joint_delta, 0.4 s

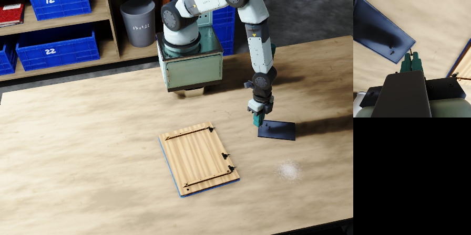R joints -33 50 1 114 -17 14 21, 368 199 60, 5 -3 -100, 48 -88 5, 6. Camera 1352 -247 1173, -70 9 -71, 18 98 -6

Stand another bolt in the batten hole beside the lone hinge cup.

R473500475480411708391494
